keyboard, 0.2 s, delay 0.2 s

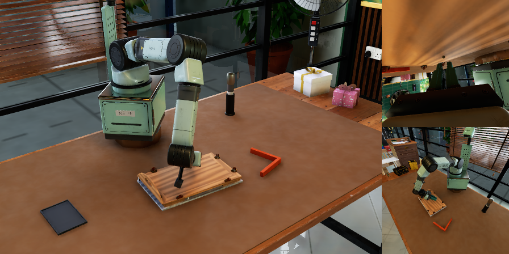R -18 818 1361, 13 58 81, -99 0 15, 11. Camera 875, -1 45 89, 100 2 0

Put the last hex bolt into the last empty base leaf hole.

> f3
